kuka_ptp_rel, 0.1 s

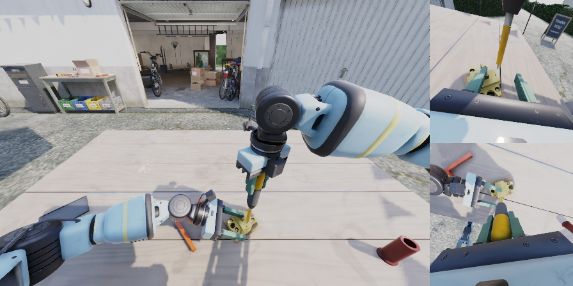R joints 129 31 -85 108 102 -97 49, 454 -107 256, 0 0 -100, 48 -88 0, 31. L joints 86 28 -86 94 128 -29 105, 446 -84 69, -9 -94 -32, -99 10 -2, 60. Torso joints 393. Base. Camera 207 0 555, 83 0 -56, 0 -100 0

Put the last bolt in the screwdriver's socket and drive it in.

R: PTP_REL {A1 -0.59, A2 -0.04, A3 -0.27, A4 0.14, A5 -0.65, A6 0.40, A7 0.07}
R: GRIP(0.5)
L: GRIP(59.8)
